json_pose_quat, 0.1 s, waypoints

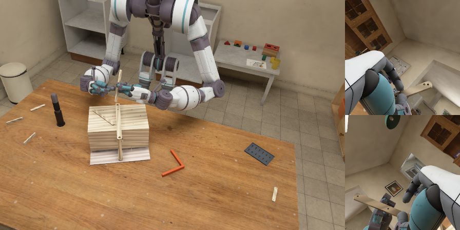R 584 -28 313, 2 100 8, 92 -5 39, 11, tips 24 36 133, 26 80 135, 9 54 93. L 567 0 351, -10 -99 10, -91 5 -40, 2, tips 24 -42 133, 27 -72 136, 9 -56 79. Base. Camera 1588 532 1150, -74 -17 -65, -29 95 8
{"right": {"position": [0.584, -0.028, 0.313], "rotation": [0.399, -0.381, -0.562, -0.616], "gripper": 0.011, "thumb": [0.024, 0.036, 0.133], "index": [0.026, 0.080, 0.135], "middle": [0.009, 0.054, 0.093]}, "left": {"position": [0.567, 0.000, 0.351], "rotation": [0.436, 0.336, -0.578, 0.602], "gripper": 0.002, "thumb": [0.024, -0.042, 0.133], "index": [0.027, -0.072, 0.136], "middle": [0.009, -0.056, 0.079]}, "base": [0.000, 0.000, 0.000]}

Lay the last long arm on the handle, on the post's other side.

{"right": {"position": [0.580, -0.011, 0.324], "rotation": [0.392, -0.380, -0.566, -0.619]}, "left": {"rotation": [0.436, 0.337, -0.581, 0.599], "gripper": 0.000, "thumb": [0.025, -0.048, 0.130], "index": [0.028, -0.065, 0.132]}}
